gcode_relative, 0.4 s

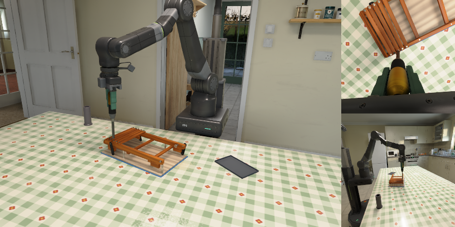R 579 -263 225, -1 0 -100, 58 81 0, 29. Base. Camera 1383 274 504, -90 -32 -31, -34 94 3

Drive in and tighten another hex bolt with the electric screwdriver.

G91 G1 X1.3 Y-7.5 Z1.8 A0.0 B0.0 C0.0 S19.3
